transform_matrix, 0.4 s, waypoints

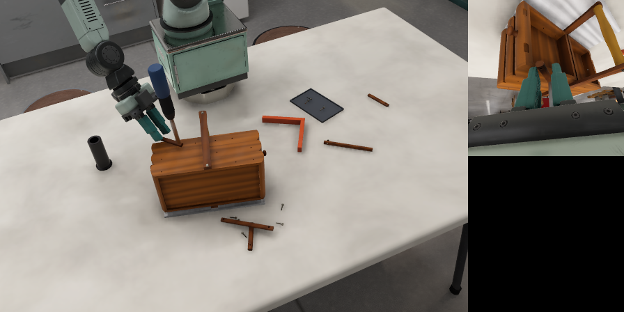R 362 -236 173, 48 32 -82, -57 82 -1, 20. Camera 1240 -337 920, -67 22 -70, 39 92 -8
matrix: -0.670 -0.566 0.480 0.362 -0.465 0.824 0.323 -0.236 -0.578 -0.007 -0.816 0.173; gripper: 0.020

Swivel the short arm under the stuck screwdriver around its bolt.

matrix: -0.709 -0.502 0.495 0.360 -0.412 0.865 0.287 -0.232 -0.572 0.000 -0.820 0.173
